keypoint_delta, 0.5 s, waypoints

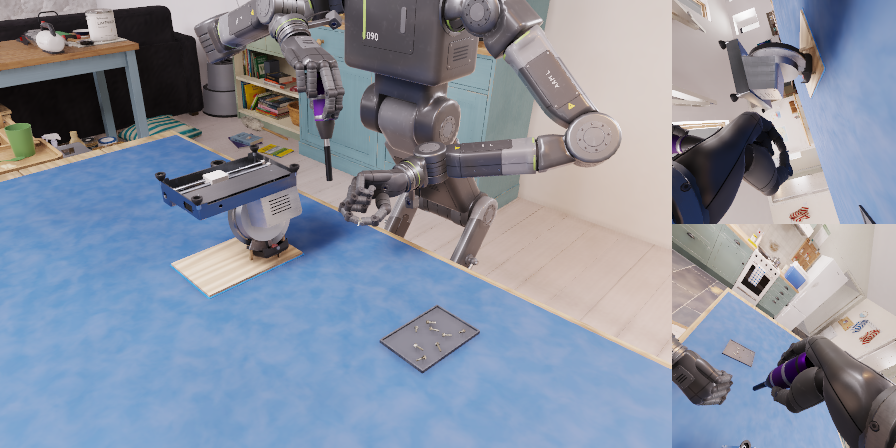R -21 298 942, 9 96 -28, 49 -28 -82, 28, tips 15 27 124, 23 70 124, 5 70 125, -10 43 56, -22 42 51. L 43 504 904, -28 34 -90, 96 15 -24, 0, tips 18 -40 106, 19 -53 107, 7 -44 67, -10 -42 59, -21 -40 53. Base. Camera 621, 0 49 87, 100 0 0

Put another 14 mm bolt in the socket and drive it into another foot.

R560526472494498555474524574t503531487i498484495m501486495r500500500l500500500 L508500540465464500467470508t500499499i500502499m500500500r500500499l500500500 B500500500
